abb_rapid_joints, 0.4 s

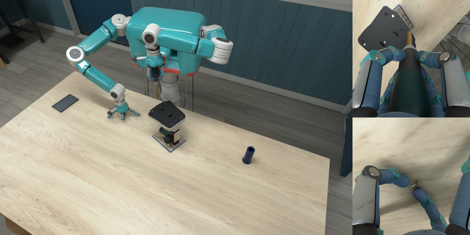R joints 68 46 -99 108 -114 61 62, 359 -186 -1, 0 0 -100, -93 -37 0, 12, tips 0 -13 111, 95 0 110, 0 12 111, -95 0 110. L joints 102 40 -64 102 -71 99 -23, 379 65 387, 0 0 -100, -34 -94 0, 22, tips 0 17 122, 20 0 123, 0 -18 122, -16 0 123. Torso joints 468. Base. Camera 1212 430 1079, -64 -21 -74, -29 96 -1
T_ROB_R: MoveAbsJ [67.8,45.5,-98.8,108.4,-114.3,61.1,62.5], vmax, fine, tool0;
T_ROB_R: g_MoveTo 11.8;
T_ROB_R: Set_thumb [0.0,-12.8,111.0];
T_ROB_R: Set_index [94.9,0.0,109.7];
T_ROB_R: Set_middle [0.0,12.5,110.9];
T_ROB_R: Set_ring [-94.6,0.0,110.0];
T_ROB_L: MoveAbsJ [102.4,40.1,-64.4,102.2,-70.7,99.0,-23.4], vmax, fine, tool0;
T_ROB_L: g_MoveTo 22.4;
T_ROB_L: Set_thumb [0.0,17.5,122.4];
T_ROB_L: Set_index [19.5,0.0,122.5];
T_ROB_L: Set_middle [0.0,-18.4,122.4];
T_ROB_L: Set_ring [-15.6,0.0,122.5];
Set_torso [468.4];
Set_base [0.0,0.0,0.0];

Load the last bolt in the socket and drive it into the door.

T_ROB_R: MoveAbsJ [67.4,45.5,-99.0,108.1,-114.5,61.0,62.4], vmax, fine, tool0;
T_ROB_R: g_MoveTo 12.0;
T_ROB_R: Set_thumb [0.0,-11.7,111.0];
T_ROB_R: Set_index [97.1,0.0,107.6];
T_ROB_R: Set_middle [0.0,13.9,112.3];
T_ROB_R: Set_ring [-95.7,0.0,108.8];
T_ROB_L: MoveAbsJ [102.4,40.1,-64.3,102.0,-70.7,99.1,-23.5], vmax, fine, tool0;
T_ROB_L: g_MoveTo 7.8;
T_ROB_L: Set_thumb [1.0,-5.5,108.4];
T_ROB_L: Set_index [-13.9,2.0,99.6];
T_ROB_L: Set_middle [6.0,12.6,100.4];
T_ROB_L: Set_ring [12.4,2.0,103.5];
Set_base [0.2,0.0,0.0];
